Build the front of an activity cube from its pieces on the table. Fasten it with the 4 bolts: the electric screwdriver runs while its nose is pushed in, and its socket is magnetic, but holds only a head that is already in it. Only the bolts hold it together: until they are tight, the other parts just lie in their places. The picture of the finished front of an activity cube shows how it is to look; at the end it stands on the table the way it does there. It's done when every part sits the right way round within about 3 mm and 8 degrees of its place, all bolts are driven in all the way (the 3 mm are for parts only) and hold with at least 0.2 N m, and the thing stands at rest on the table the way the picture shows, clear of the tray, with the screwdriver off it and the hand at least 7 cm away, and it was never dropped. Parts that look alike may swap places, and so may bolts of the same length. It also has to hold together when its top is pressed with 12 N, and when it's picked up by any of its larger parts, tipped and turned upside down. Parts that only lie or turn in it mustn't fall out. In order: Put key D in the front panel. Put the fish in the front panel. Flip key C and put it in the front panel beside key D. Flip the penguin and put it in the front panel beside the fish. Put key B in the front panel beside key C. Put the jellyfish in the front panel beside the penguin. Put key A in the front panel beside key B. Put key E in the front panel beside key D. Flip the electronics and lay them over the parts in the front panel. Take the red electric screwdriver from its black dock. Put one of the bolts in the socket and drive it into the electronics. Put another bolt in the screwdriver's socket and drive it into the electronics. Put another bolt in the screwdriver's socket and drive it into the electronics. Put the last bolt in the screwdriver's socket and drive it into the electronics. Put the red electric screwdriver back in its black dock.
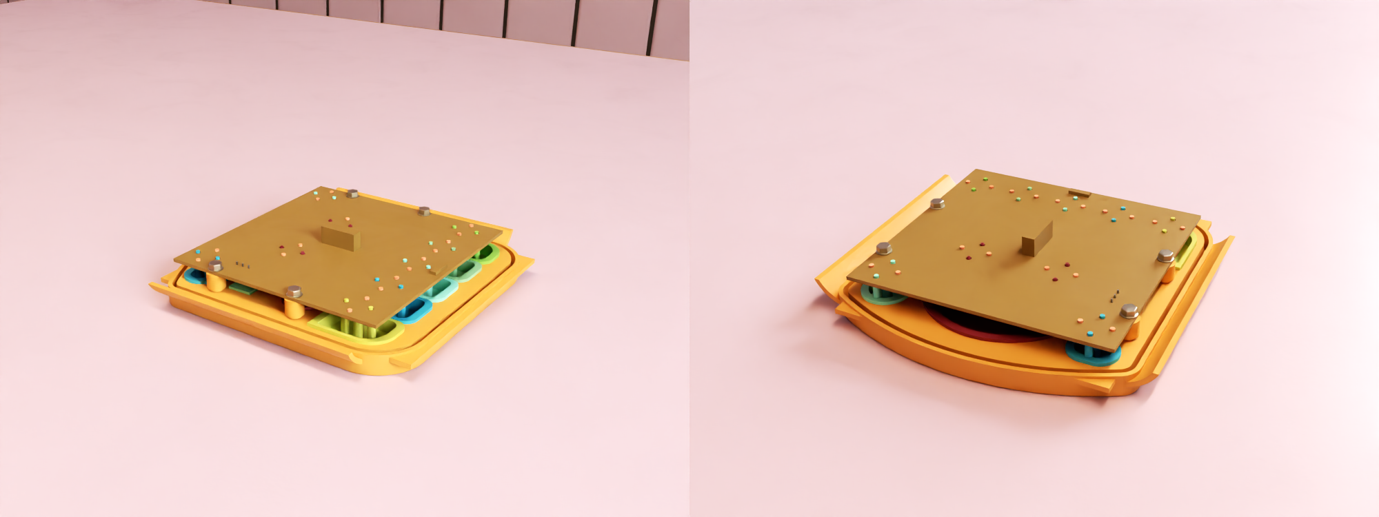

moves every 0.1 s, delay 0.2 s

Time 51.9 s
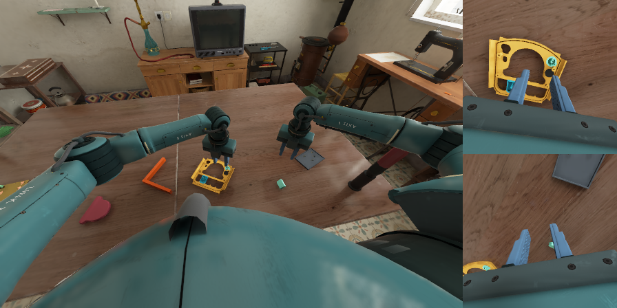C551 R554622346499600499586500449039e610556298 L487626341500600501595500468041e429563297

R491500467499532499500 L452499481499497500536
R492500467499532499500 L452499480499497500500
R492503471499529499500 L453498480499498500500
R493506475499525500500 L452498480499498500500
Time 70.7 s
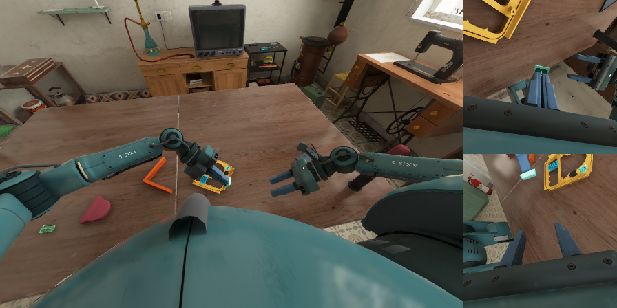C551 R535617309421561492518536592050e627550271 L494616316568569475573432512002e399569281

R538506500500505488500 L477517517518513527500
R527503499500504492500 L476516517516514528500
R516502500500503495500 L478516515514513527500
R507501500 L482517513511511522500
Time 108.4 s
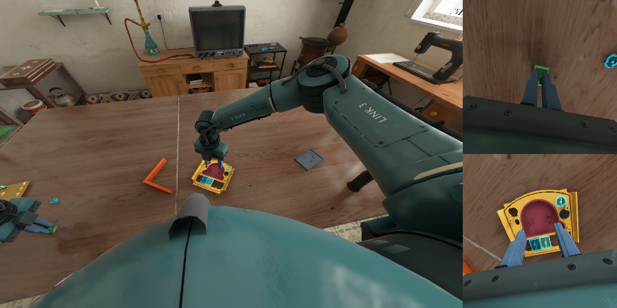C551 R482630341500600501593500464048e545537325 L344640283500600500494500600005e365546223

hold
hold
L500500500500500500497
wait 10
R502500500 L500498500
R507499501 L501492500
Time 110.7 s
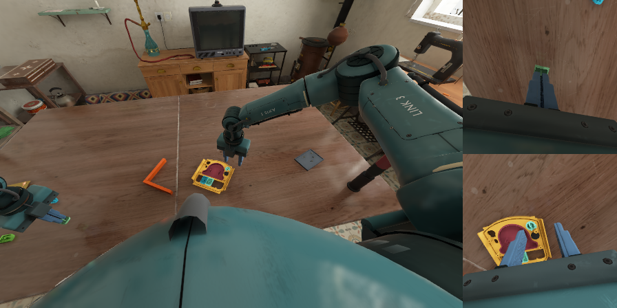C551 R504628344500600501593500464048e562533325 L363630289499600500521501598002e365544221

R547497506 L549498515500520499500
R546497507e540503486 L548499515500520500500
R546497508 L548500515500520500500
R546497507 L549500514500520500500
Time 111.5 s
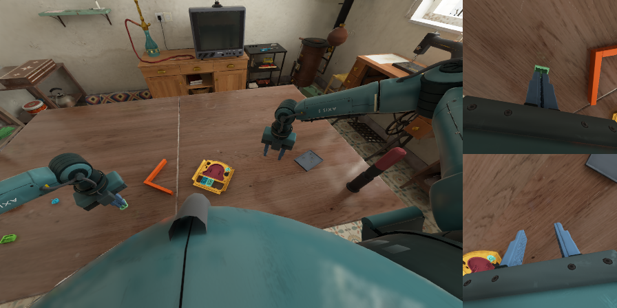C551 R544626350500600499593500464048e596533313 L406631302499600500574501568002e368555240

R513498502 L547498515500520500500
R507501500 L549501514500520500500
L549500514500520500500
R500500500 L549500515500520500500
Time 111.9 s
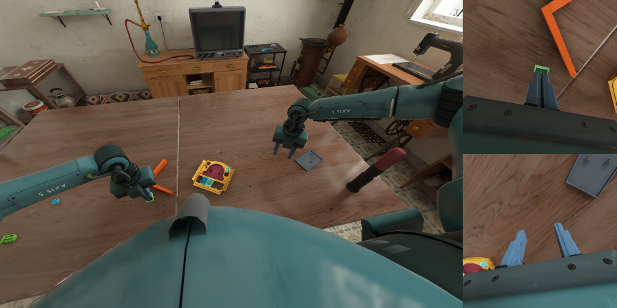C551 R553626352500600499593500464048e603536308 L427631309499600500591501541002e375560255

L548500515500520500500
L549500515501520500500
L548500514501520500500
L548500515500520499500
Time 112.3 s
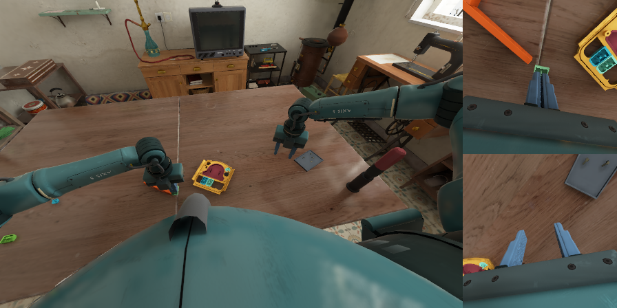C551 R553626352500600499593500464048e603535308 L449631316499600500599501511002e387565271

L547500515500519499500
L544500514500518500500
L539501512501516500500
L531504509501513500500
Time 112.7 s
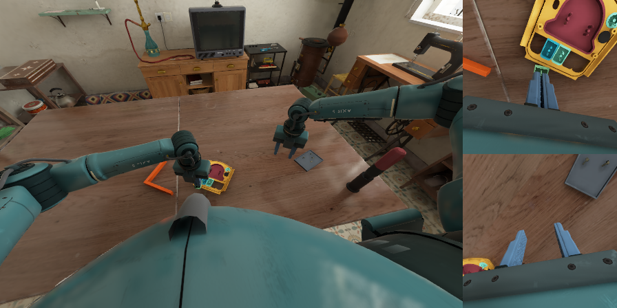C551 R553626352500600499593500464048e603535308 L470631322500600500598500482002e403568284

L522508507500509500500
L512511505500505499500
L504512502
L500508500
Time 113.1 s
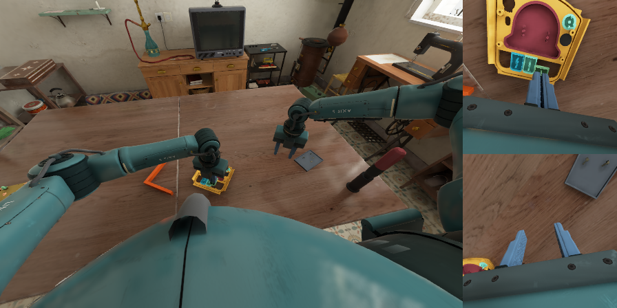C551 R553626352500600499593500464048e603535308 L482634326499600500594501465002e416568291

hold
hold
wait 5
L500501500
L500503500
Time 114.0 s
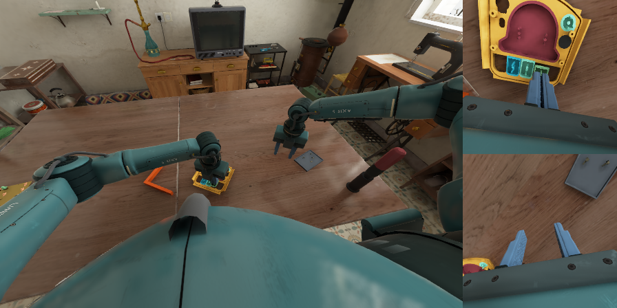C551 R553626352500600499593500464048e603535308 L482636326500600500593500464002e417570291

L500503500
L500503500
L500503500
L500503500
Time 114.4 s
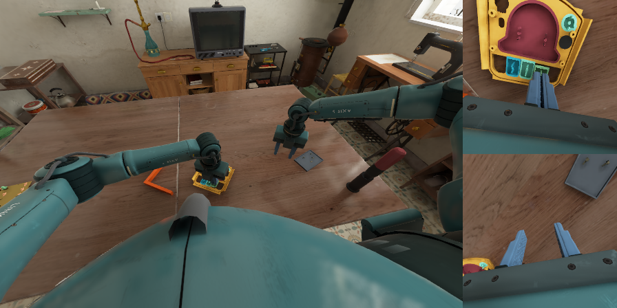C551 R553626352500600499593500464048e603535308 L482637327500600500593500464002e417570290

L500503500
L500503500
L500503500500500501500
L500502500
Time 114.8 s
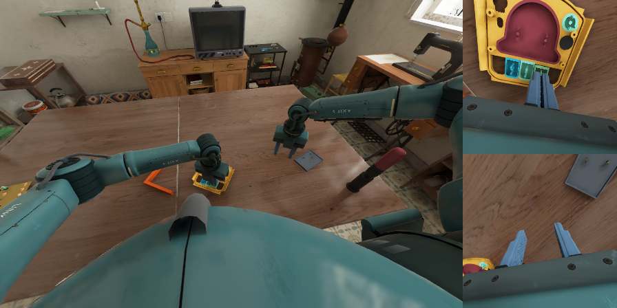C551 R553626352500600499593500464048e603535308 L482639326500600500593500464002e418571290

L500502500
L500503500
L500503499
L500503499
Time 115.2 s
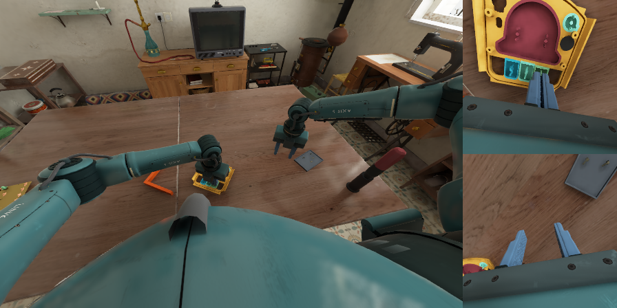C551 R553626352500600499593500464048e603535308 L482640327499600500593501464002e418571290

L500503500
L499503500
hold
hold
hold
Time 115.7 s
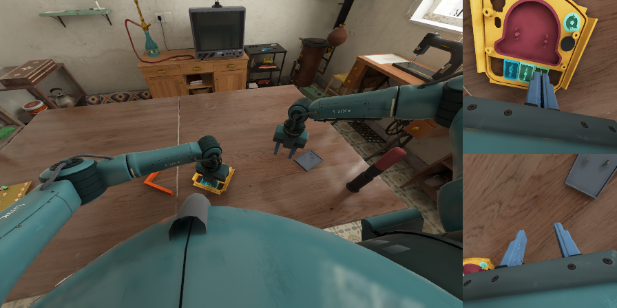C551 R553626352500600499593500464048e603535308 L482640327499600501593501464002e418572290

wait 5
L499503500500500500514
L499503500500500500507
hold
hold
hold
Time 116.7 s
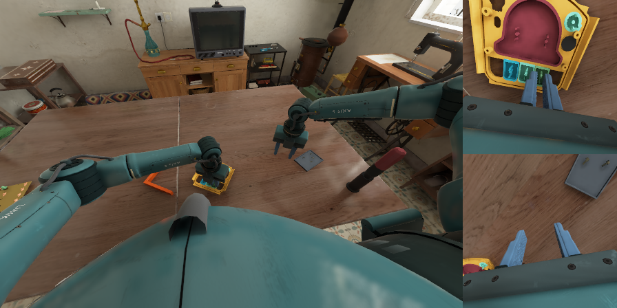C551 R553626352500600499593500464048e603535308 L482641326499600500593501464008e418572290

hold
L500498500
L500492500
L500486500
L500481500
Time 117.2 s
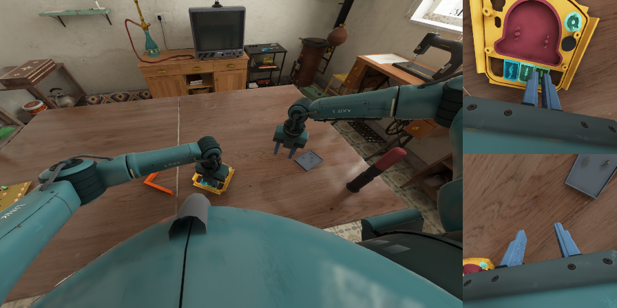C551 R553626352500600499593500464048e603535308 L482640326499600501593501464008e418572290

L500479500
L501482500
L501488500
hold
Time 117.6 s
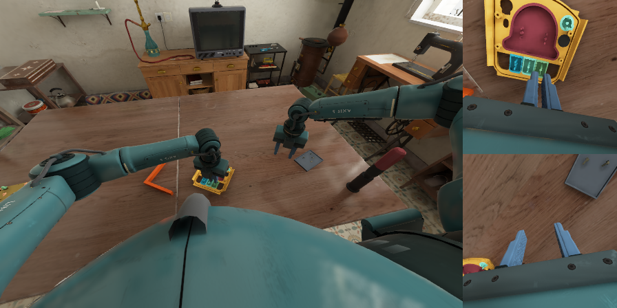C551 R553626352500600499593500464048e603535308 L482632326500600501593501464008e417569291

hold
L500500500
hold
hold
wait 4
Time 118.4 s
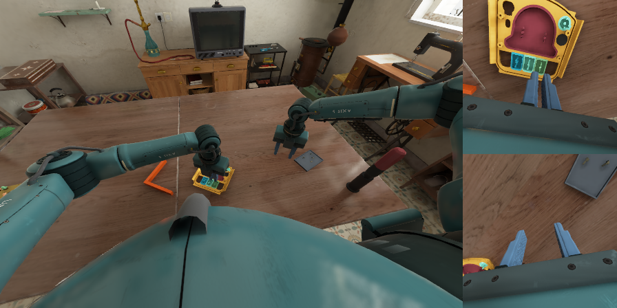C551 R553626352500600499593500464048e603535308 L482630326499600501593501464008e416567292

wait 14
L499500500500500500506
L493500499500498500500
L485499498500496500500
L473499497500493500500
L464499495500490500500
L457498494500487500500
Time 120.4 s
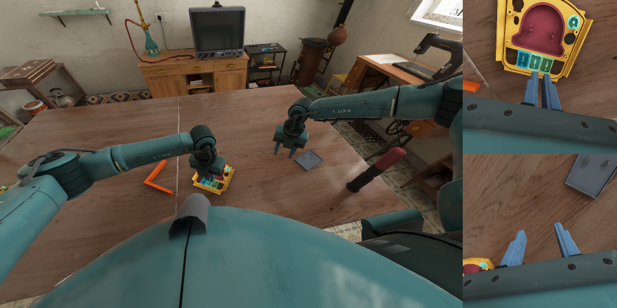C551 R553626352500600499593500464048e603535308 L478630326499600501595501468008e413567290

L452498494499486500500
L450498493499486500500
L449498493500486500500
L450498493500486500500
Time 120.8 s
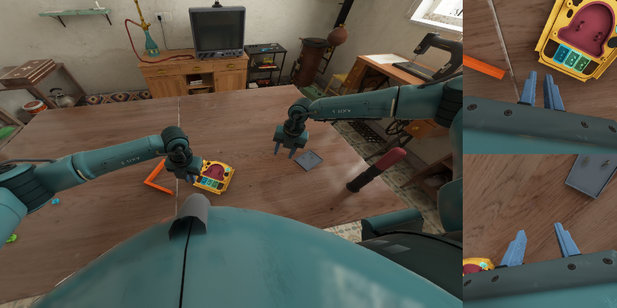C551 R553626352500600499593500464048e603535308 L458629323500600500599500487014e399566282

L449498493500485500500
L449498493500486500500
L449498493499486500500
L449497493499486500500
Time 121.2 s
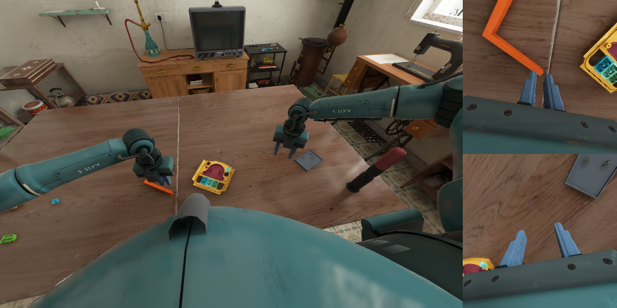C551 R553626352500600499593500464048e603535308 L436628320500600501600500509014e384563269

L450497493500486500500
L449497493500485500500
L449497492500485500500
L451497493500486500500
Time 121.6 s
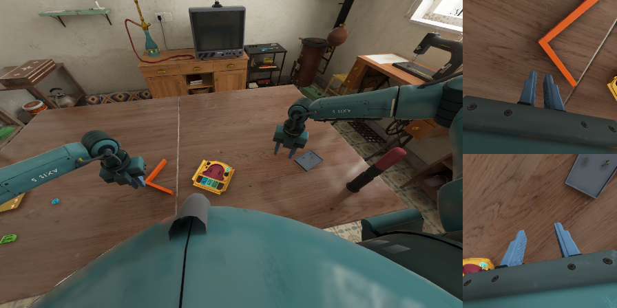C551 R553626352500600499593500464048e603535308 L413627317500600500595500531014e374558256

L451498493500486501500
L452498494500486500500
L451498494500486500500
L450498493499486500500
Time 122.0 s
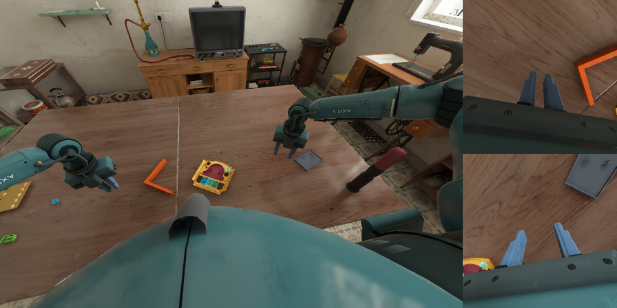C551 R553626352500600499593500464048e603535308 L391625313500600500586500551014e369554245

L449498493500486500500
L450499493500486501500
L449499493500486501500
L450498493500486500500e499495499
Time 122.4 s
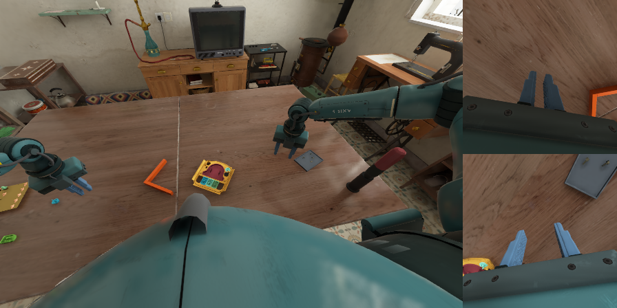C551 R553626352500600499593500464048e603535308 L369625310500600500573500568014e367551238

L449497493500485500500
L451498494500486500500
L454500494500487501500
L461501495500489501500
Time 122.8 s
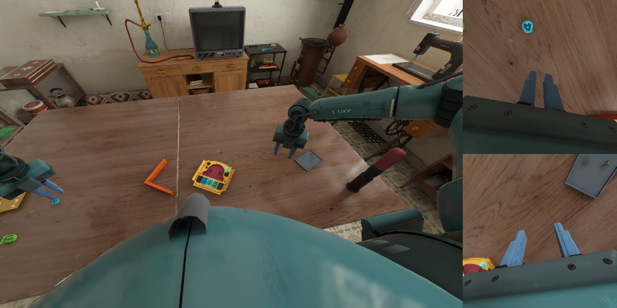C551 R553626352500600499593500464048e603536308 L347624307501600500556500583014e367550237

L469503496500491501500
L481508498500495501500
L492511499
L498508500
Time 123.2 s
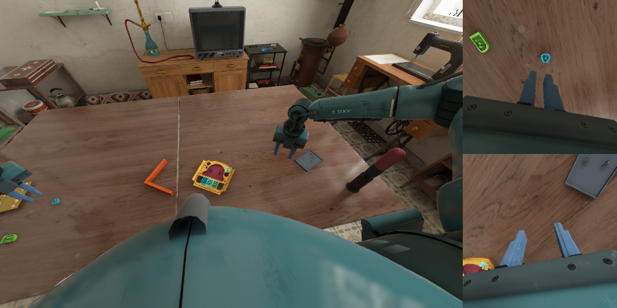C551 R553626352500600499593500464048e603536308 L331625305500600500542500591014e368552242

L500503500500500500500
hold
hold
hold
hold
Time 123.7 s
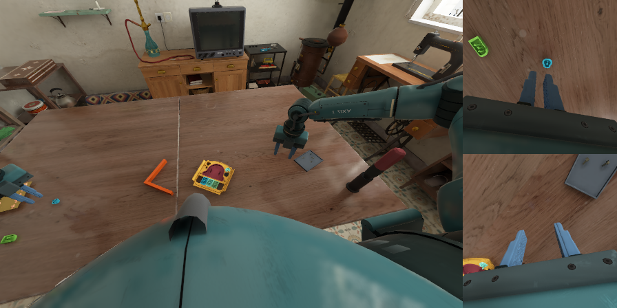C551 R553626352500600499593500464048e603536308 L330628305500600500542500591014e369553244

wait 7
L500502501500498500500
L499508504500495500500
L500514507500493500500
L500518508500491500500
